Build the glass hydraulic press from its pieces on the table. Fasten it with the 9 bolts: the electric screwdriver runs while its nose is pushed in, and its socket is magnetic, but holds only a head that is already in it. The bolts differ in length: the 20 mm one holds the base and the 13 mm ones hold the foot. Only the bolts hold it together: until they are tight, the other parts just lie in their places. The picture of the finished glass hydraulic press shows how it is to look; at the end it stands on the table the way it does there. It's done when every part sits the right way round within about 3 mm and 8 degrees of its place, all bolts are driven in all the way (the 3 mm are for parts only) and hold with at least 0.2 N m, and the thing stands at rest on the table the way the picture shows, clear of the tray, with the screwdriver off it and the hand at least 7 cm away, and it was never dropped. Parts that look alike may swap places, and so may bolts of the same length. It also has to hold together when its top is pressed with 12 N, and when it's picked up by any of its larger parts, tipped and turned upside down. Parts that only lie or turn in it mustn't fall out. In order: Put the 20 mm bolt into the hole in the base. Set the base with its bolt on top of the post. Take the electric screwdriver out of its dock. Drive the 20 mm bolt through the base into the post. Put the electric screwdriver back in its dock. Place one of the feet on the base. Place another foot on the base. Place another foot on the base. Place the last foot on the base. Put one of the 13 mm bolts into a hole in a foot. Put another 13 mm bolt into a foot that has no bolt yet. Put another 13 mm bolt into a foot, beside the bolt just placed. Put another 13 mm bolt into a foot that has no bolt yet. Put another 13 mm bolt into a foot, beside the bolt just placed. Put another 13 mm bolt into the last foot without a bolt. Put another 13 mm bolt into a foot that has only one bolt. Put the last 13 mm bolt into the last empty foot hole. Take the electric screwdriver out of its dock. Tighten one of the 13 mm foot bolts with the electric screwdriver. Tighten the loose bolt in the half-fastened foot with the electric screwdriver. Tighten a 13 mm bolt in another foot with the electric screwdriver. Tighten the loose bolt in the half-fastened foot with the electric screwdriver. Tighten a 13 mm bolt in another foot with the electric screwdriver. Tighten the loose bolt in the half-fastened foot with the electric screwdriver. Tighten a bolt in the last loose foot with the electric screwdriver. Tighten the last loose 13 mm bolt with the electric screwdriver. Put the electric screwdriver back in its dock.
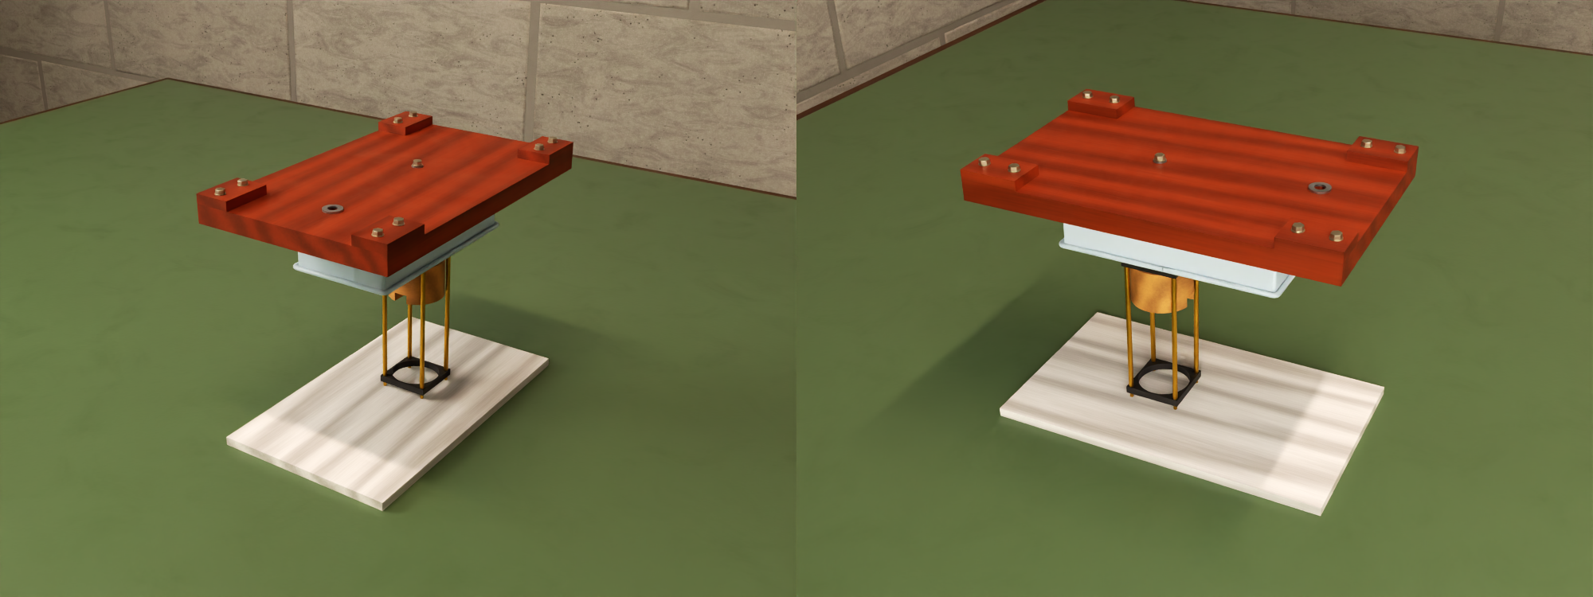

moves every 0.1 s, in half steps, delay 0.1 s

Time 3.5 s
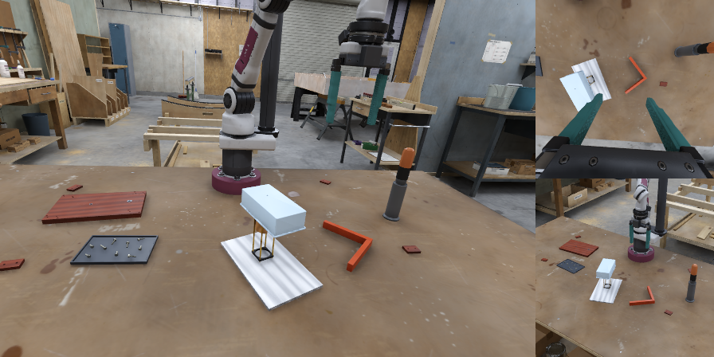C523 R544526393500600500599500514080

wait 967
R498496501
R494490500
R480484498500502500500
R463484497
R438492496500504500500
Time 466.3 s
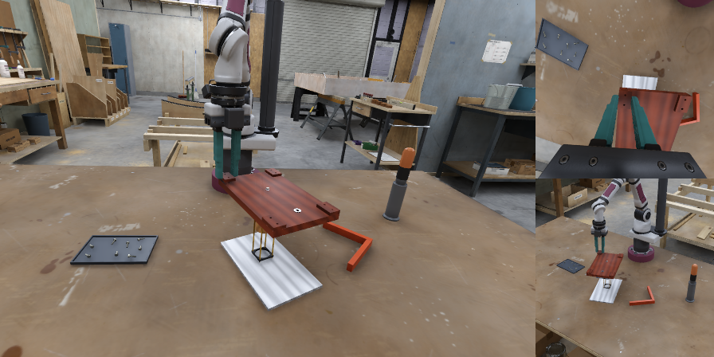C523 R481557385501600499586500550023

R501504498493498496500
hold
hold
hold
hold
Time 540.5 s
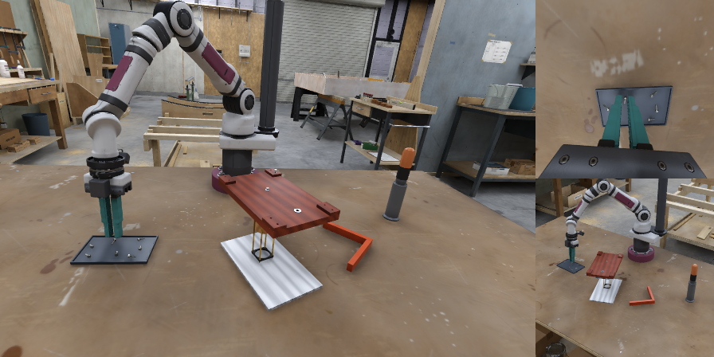C523 R418598384500600492600500495010

R501510502
R502512501
R502512501
R500510500
R500508500
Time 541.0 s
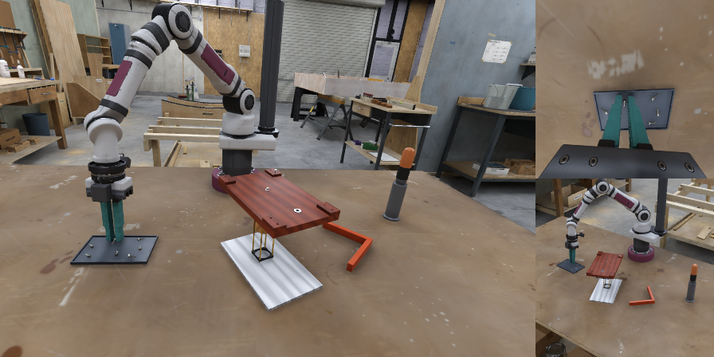C523 R418601384500600492600500496010

R500500500
hold
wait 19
R500500500500500500490
hold
hold
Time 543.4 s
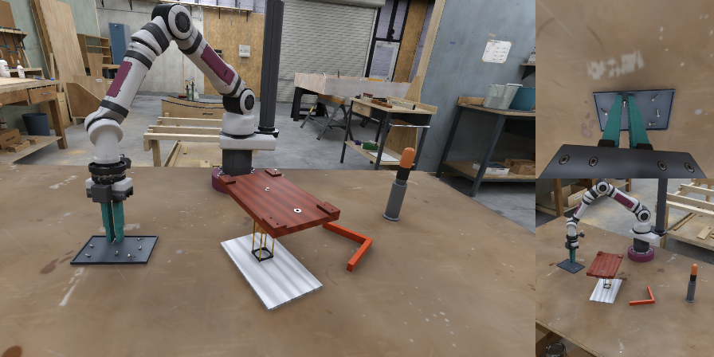C523 R418601384500600492600500495007

hold
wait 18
R499496498
R499490498
R504478499502504501500
R512464498508510500500
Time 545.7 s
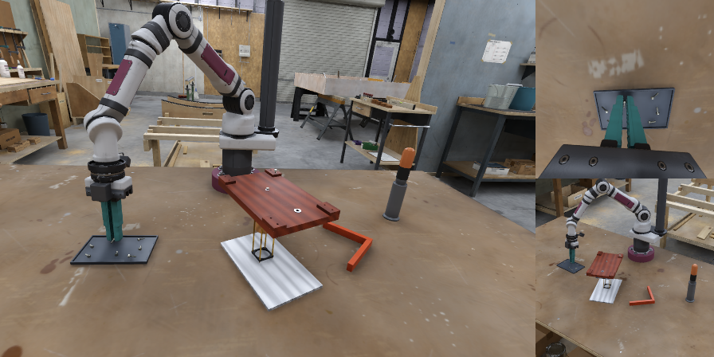C523 R418600384500600492600500495006

R525452499518518497500
R537444499525524494500
R550442499533530492500
R560444498537536491500
R564448497538538486500
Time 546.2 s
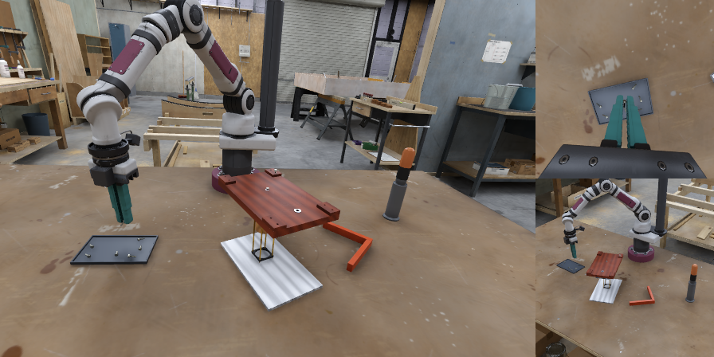C523 R427586384503599512597500475006

R565448495537538483500
R565450495536538481500
R567452494535540479500
R569452494534540475500
R570452491533540471500
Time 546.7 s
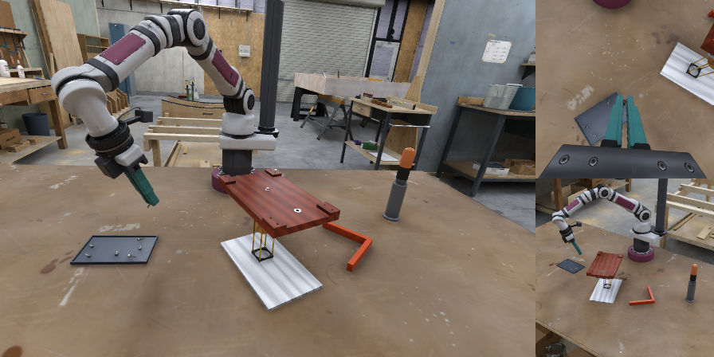C523 R444572383526589538582500443006

R572452489532540469500
R571454487530540468500
R571454487527542465500
R571454487524542463500
R571454485522540462500
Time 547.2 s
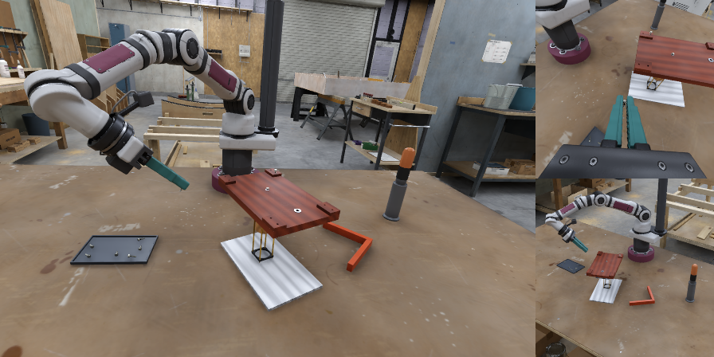C523 R463560380562566543557500418006

R572458482519540461500
R569464481515542460500
R565470480514540462500
R553480482510534465500
R542490485506528473500
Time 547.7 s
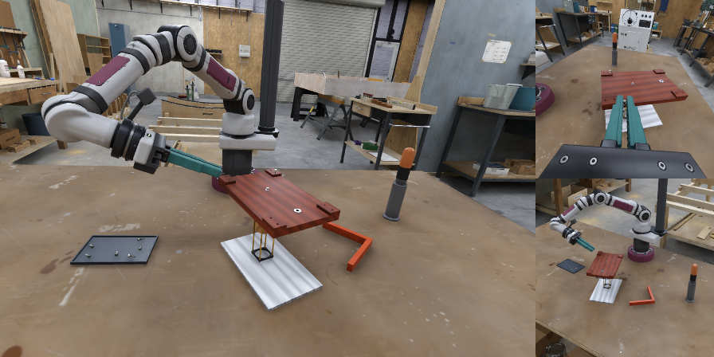C523 R481550375590536524526500403006

R526500490503520482500
R513504494501510489500
R506504498501504496500
R502502499
hold
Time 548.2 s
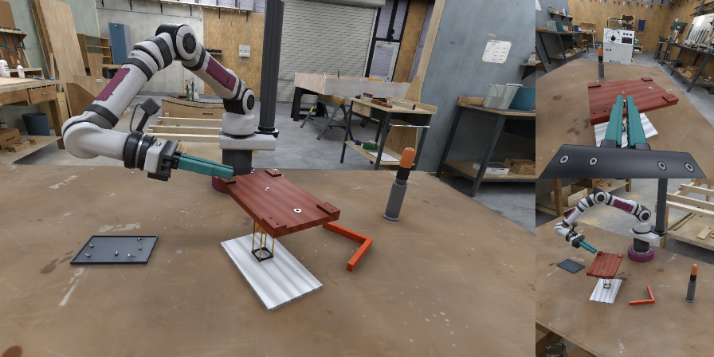C523 R486550374596524514514500401006

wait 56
R498500507
R498500515
R497502526
R493504533
R493508533
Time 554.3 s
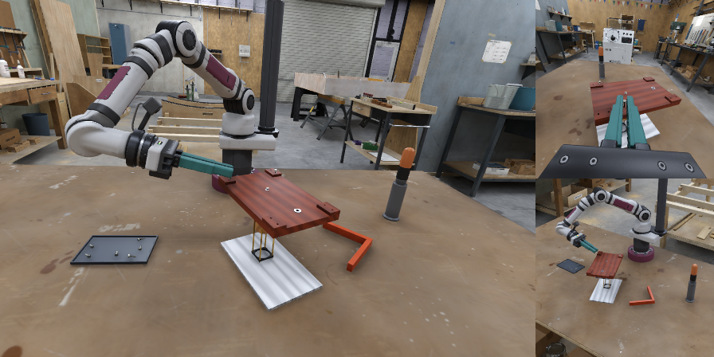C523 R485550376596524513514500401006

R496508526
R497508518
R497506511
hold
hold
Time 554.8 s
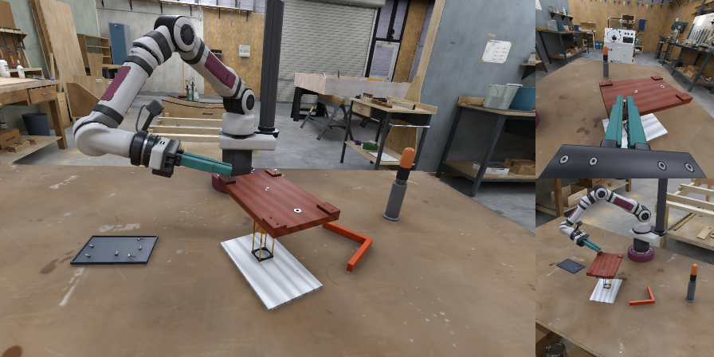C523 R484552383596524514514500401006

hold
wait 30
R500502500
hold
R498502501
hold
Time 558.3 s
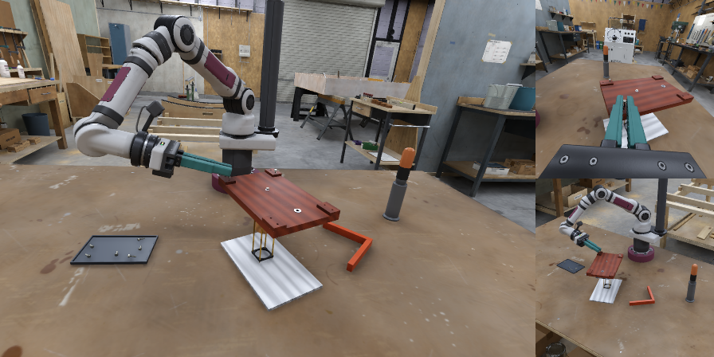C523 R484553383596524514514500401006

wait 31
R500502500
hold
hold
R500502500
hold
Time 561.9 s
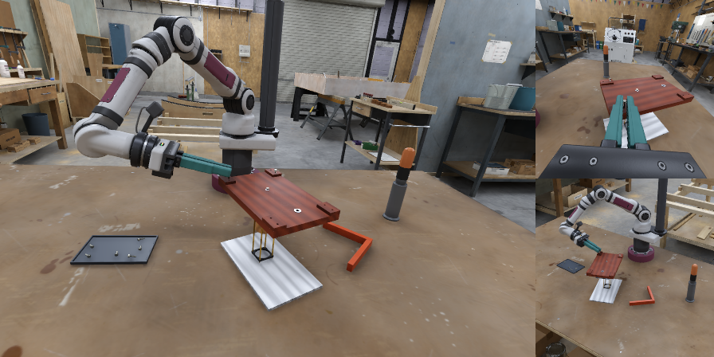C523 R484553383596524514514500401006

R500502500
hold
R500502500
hold
R500502500
hold
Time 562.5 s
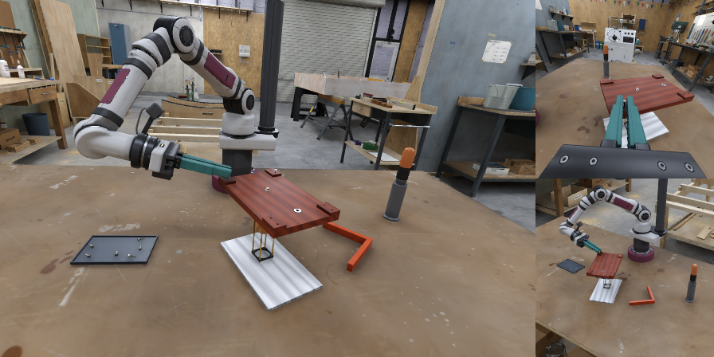C523 R484554383596524514514500401006

R500502500
hold
hold
R500502500
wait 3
R500502500
hold
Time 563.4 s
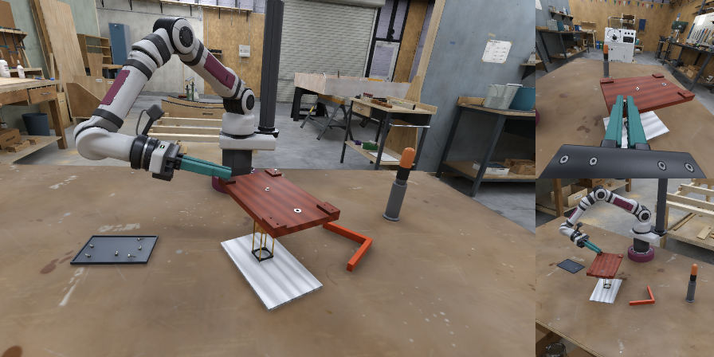C523 R484554383596524514514500401006

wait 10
R500502500
hold
hold
R500502500
hold
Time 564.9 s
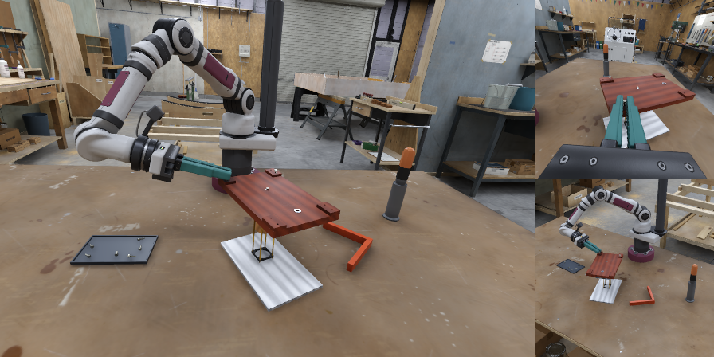C523 R484555383596524514514500401006

hold
hold
R500502500
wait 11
R500500500500500500514
R500500500500500500504
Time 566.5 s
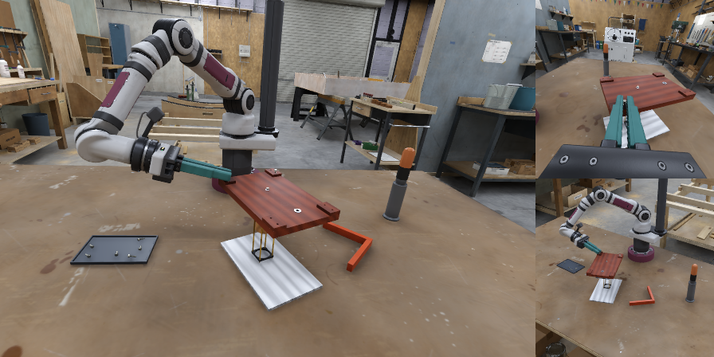C523 R484555383596524514514500401006

hold
hold
hold
hold
hold
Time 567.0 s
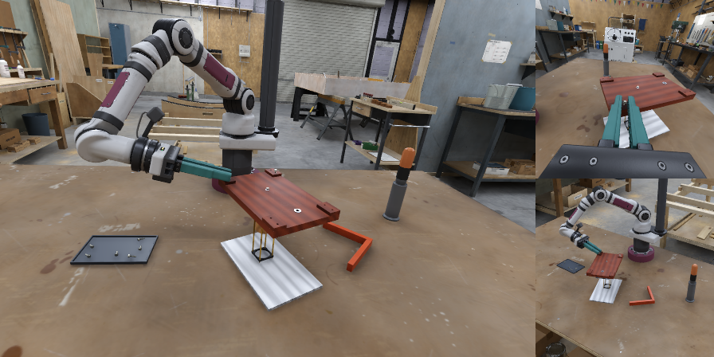C523 R484555383596524514514500401010

hold
hold
hold
hold
hold
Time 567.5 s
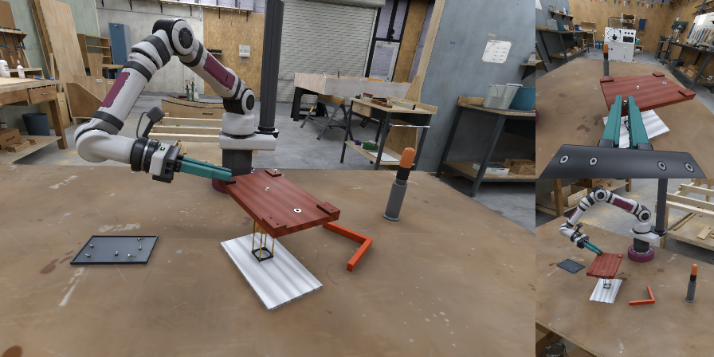C523 R484555383596524514514500401010

hold
hold
hold
hold
hold
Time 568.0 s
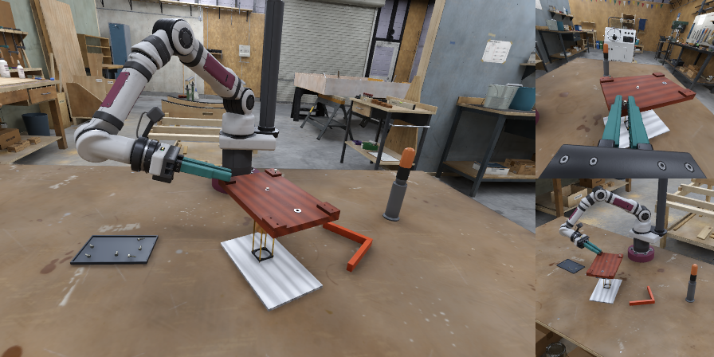C523 R484555383596524514514500401010

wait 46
R500498500
R499494498
R495490491499504504500
R490486480499510509500
R476494463498522520500
R463506447499532530500
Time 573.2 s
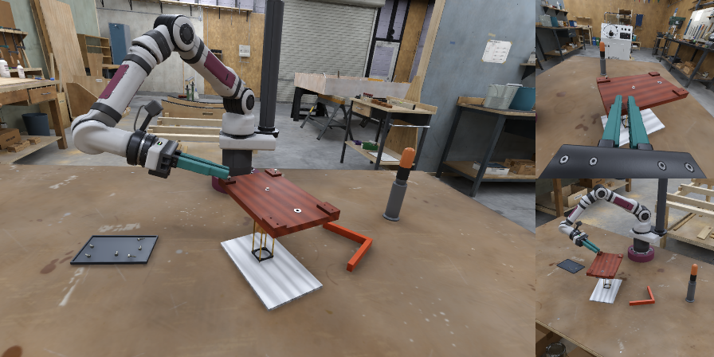C523 R482553380595529509509500400010

R453520435500538535500
R446530433504542541500
R442536440506546542500
R439540452509548543500
R438544462513546542500
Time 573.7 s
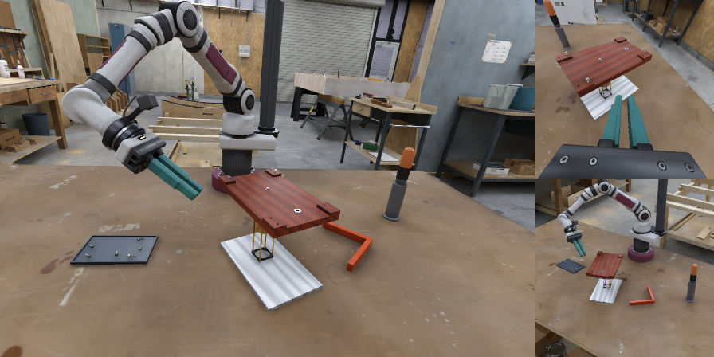C523 R469560364579558479474501403010

R437544471517546541500
R438544481519546540500
R439546491522546539500
R444546502526544536500
R447544510527544534500
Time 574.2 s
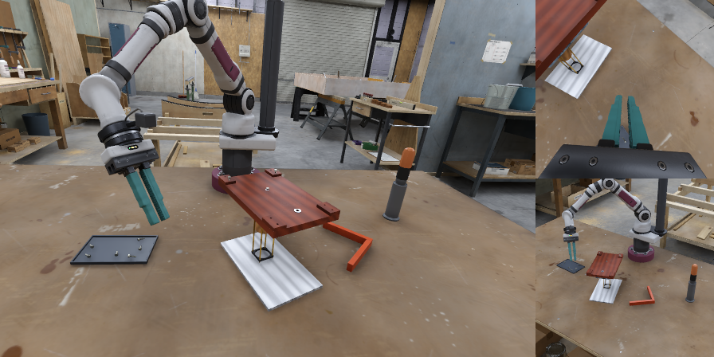C523 R454572359543585468438501421010

R451542517528542531500
R455542524531542526500
R458544534532542524500
R460546539534542523500
R466550546536540521500
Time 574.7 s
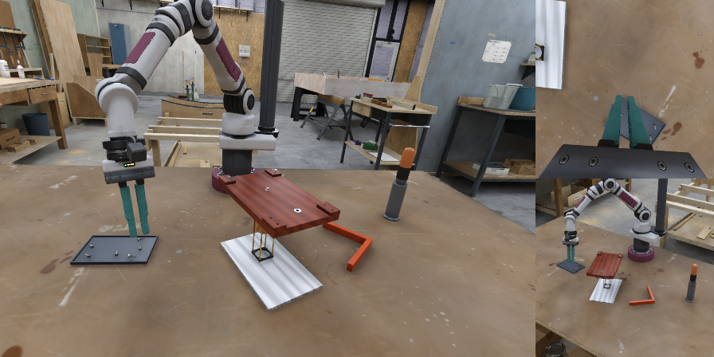C523 R442583365511598482413501450010

R471556551536540516500
R479554546531532513500
R488548535522524510500
R494536521512514507500
R497524509507506502500
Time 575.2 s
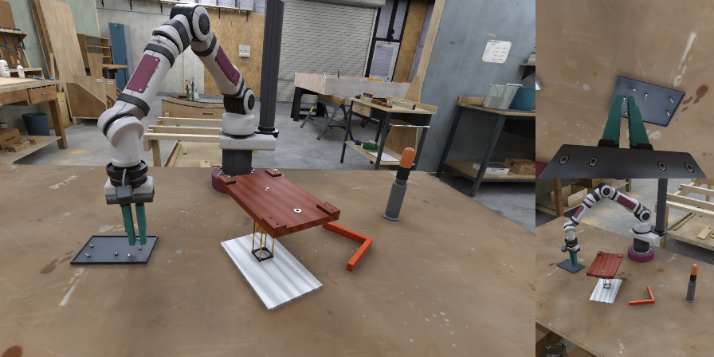C523 R436596375498600506403500477010

R499512504
hold
hold
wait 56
R500502500
R500504500
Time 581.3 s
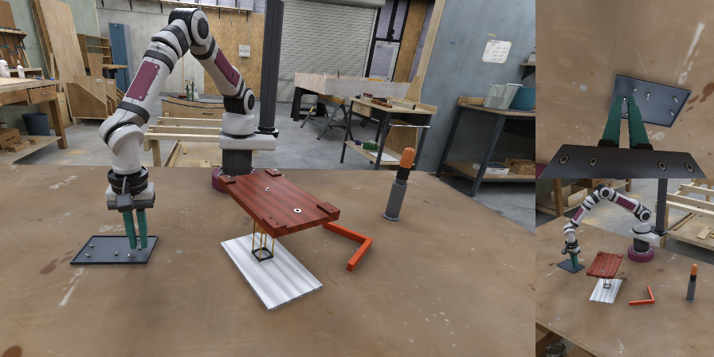C523 R436598376498600508403500478010

R500508500
R500510500
R499512498
R501510498
R501510498
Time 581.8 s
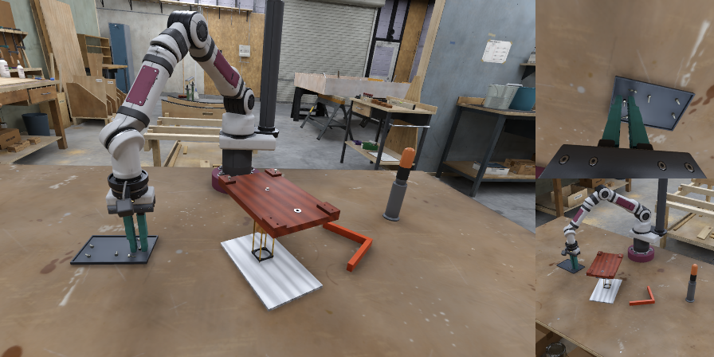C523 R436601376498600509402500478010

R499508498
R500500500
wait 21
R500500500500500500490
hold
hold
hold
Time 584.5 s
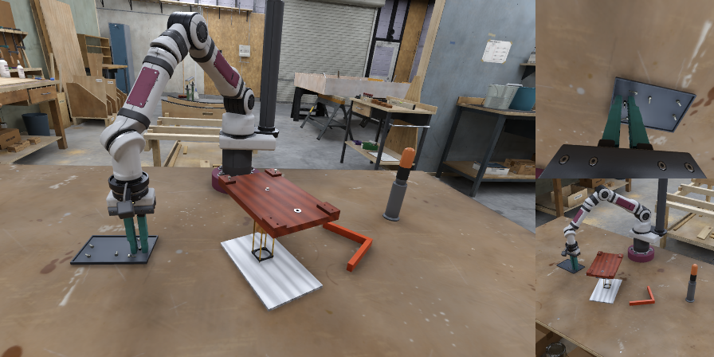C523 R436601376498600508403500478010

hold
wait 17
R499498498
R499494498
R501484496498498499500
R500468487491496499500
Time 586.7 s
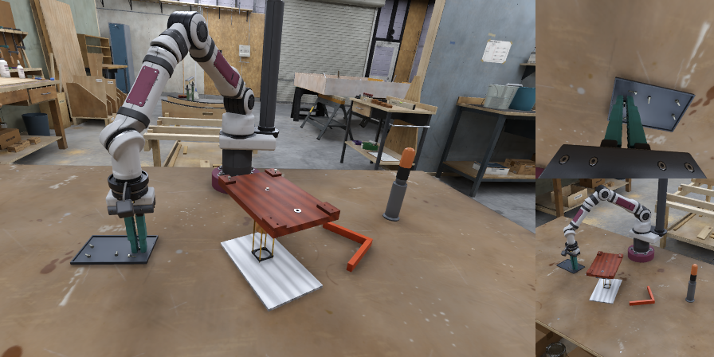C523 R436600376498600508403500478006

R503452474482492495500
R511440459472484490500
R520432448462478484500
R527430446457476482500
R531434451456476480500
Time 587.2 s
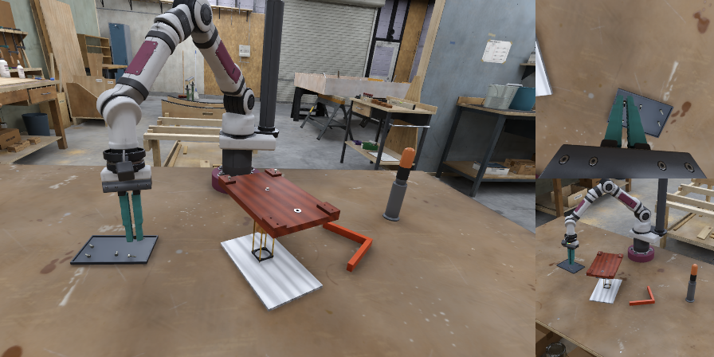C523 R439586366506599485406501465006

R536442460460476479500
R539446471462476478500
R540448481461476476500
R544446493463474474500
R551446501462474472500
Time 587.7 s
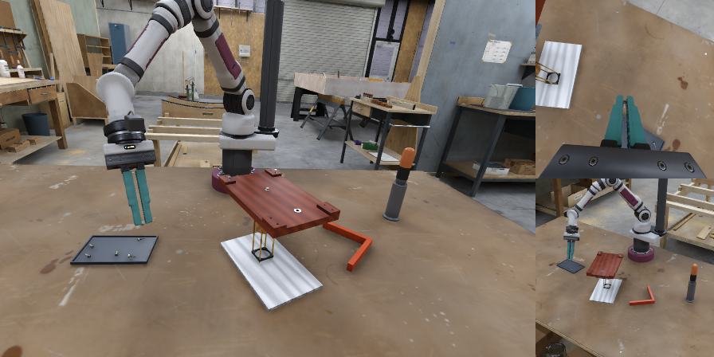C523 R449571358530584456416502445006

R556444512463472467500
R559444524462472464500
R564444537461470462500
R568446550462470459500
R564454558467470460500
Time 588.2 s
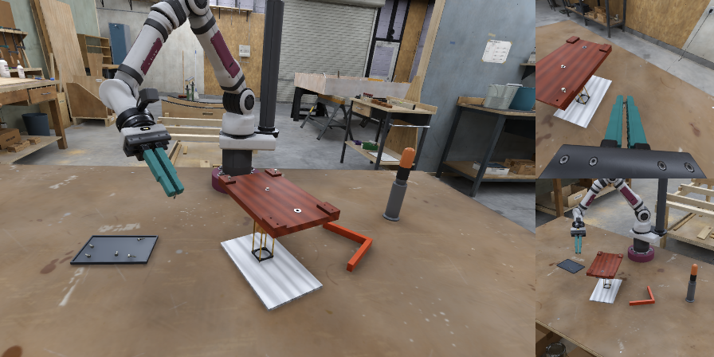C523 R464556364563553443432501426006

R554466559472472463500
R539480551481478470500
R523490533490486480500
R512498517495492489500
hold
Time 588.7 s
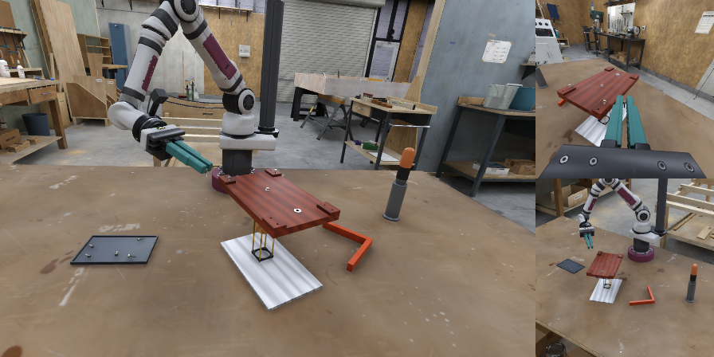C523 R474550376582525448446501416006

hold
hold
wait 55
R502500501
R506500506
R512502513
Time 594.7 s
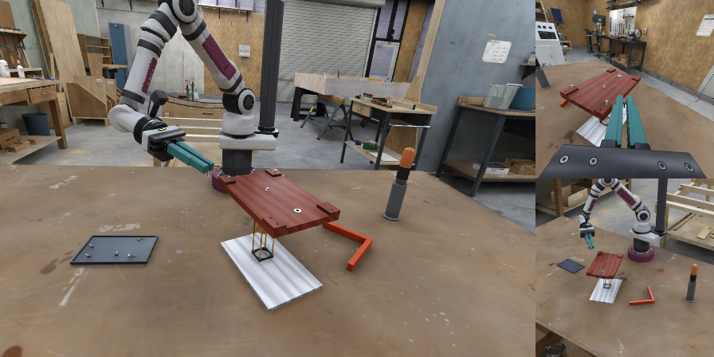C523 R474550377583524449447501415006

R519502521
R523504527
R523504528
R521506527
R515508521
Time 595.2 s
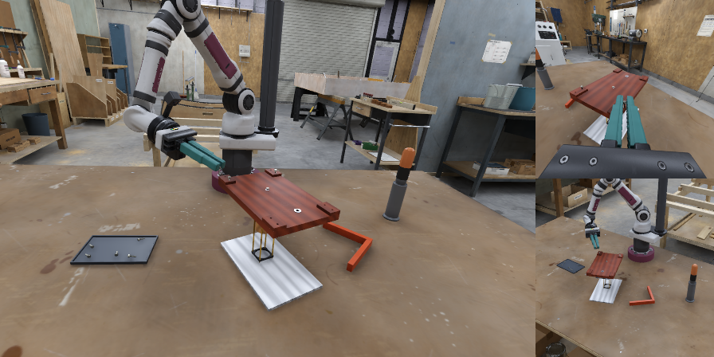C523 R479551383582524448447501415006

R510508514
R507506510
R504504507
hold
hold
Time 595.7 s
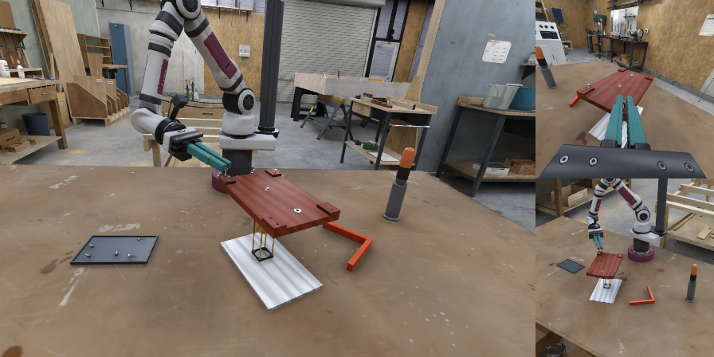C523 R482552386583524449447501415006

hold
hold
hold
hold
hold
hold
hold
hold
hold
hold
hold
hold
hold
hold
hold
hold
hold
hold
hold
hold
hold
hold
hold
hold
hold
hold
hold
hold
hold
hold
hold
hold
R499502502
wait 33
R500502500
hold
R500502500
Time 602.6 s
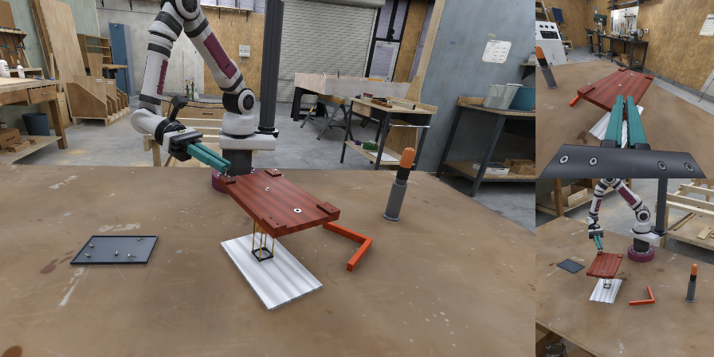C523 R481553386583524449447501415006

R500502500
hold
R500502500
hold
hold
hold
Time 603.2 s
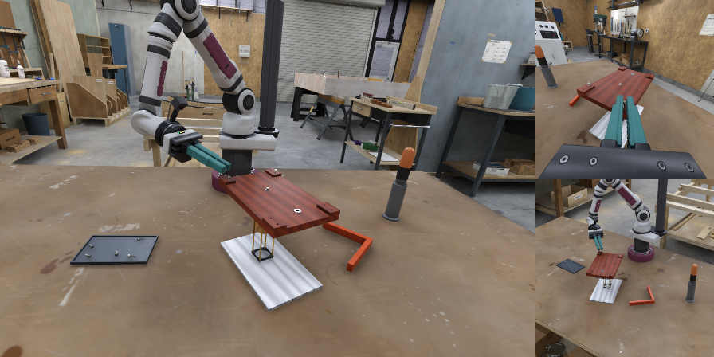C523 R481553386583524449447501415006

R500502500
hold
hold
hold
R500502500
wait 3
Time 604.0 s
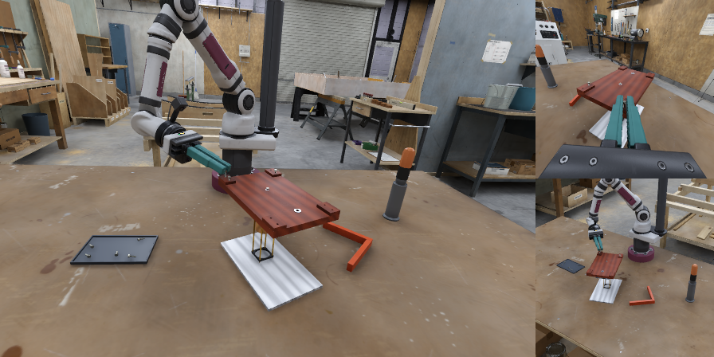C523 R481554386583524449447501415006

R500502500
hold
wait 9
R500502500
hold
hold
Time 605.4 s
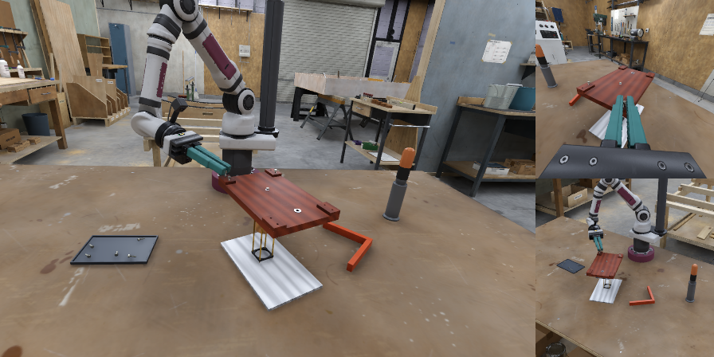C523 R481554386583524449447501415006

hold
R500502500
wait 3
R500502500
hold
hold
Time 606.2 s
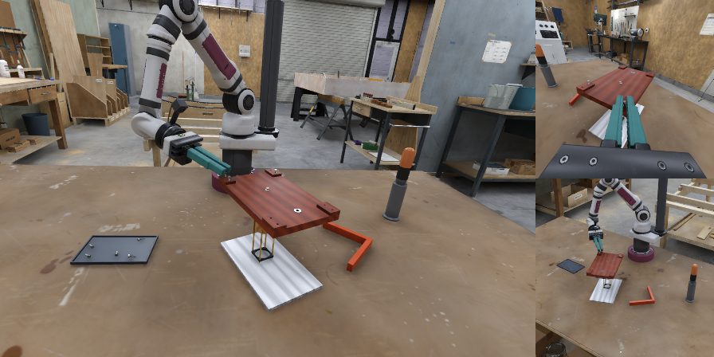C523 R481555386583524449447501415006

R500502500
hold
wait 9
R500500500500500500515
R500500500500500500504
hold
